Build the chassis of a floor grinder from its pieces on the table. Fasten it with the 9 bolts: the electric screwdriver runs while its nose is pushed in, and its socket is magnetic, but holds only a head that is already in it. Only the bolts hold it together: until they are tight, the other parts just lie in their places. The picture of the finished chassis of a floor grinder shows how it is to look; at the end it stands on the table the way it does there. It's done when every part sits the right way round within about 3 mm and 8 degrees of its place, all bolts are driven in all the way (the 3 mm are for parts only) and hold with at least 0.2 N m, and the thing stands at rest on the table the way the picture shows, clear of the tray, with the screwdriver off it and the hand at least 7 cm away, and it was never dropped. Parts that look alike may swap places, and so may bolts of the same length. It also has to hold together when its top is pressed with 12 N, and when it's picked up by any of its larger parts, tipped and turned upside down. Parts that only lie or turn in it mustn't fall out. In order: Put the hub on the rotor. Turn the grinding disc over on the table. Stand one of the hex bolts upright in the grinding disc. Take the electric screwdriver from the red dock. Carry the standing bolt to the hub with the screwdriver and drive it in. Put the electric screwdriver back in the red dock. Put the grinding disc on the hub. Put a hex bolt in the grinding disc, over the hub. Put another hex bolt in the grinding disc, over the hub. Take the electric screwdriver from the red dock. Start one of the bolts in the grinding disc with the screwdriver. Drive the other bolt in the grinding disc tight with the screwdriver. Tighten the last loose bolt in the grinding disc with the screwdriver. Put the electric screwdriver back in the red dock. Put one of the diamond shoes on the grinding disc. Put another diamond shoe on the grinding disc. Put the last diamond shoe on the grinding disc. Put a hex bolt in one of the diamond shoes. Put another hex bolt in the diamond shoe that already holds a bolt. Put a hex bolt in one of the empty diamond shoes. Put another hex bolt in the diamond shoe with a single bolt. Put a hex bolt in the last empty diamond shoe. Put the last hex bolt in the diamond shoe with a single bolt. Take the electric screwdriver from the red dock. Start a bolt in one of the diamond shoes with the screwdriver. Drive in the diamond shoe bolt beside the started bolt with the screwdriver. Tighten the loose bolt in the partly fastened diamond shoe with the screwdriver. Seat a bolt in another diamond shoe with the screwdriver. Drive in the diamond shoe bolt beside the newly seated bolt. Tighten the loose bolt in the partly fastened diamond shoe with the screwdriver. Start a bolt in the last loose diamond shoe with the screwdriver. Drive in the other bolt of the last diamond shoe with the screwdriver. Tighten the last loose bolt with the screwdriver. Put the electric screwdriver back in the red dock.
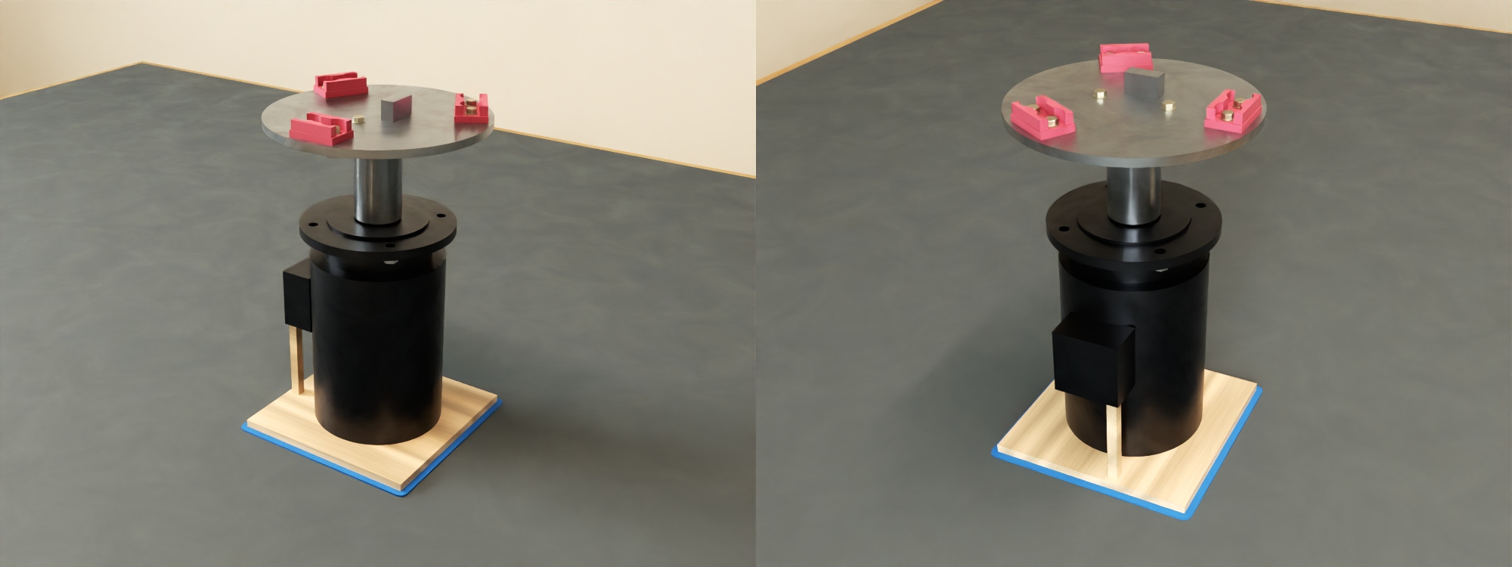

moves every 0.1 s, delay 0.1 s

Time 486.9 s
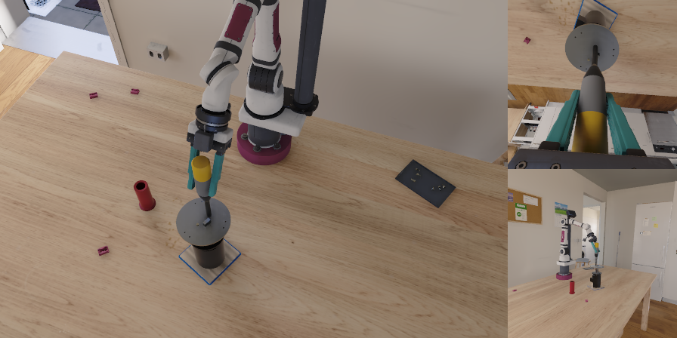C555 R474702374480586453593501463037

R500492500
R500489500
R498489498
R495492495
R491495491
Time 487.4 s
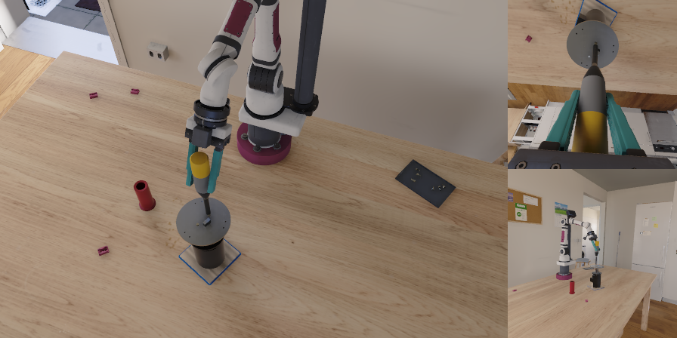C555 R473697373481586454593501463037

R488497487
R488500487
R490504490
R494505494
R498503498
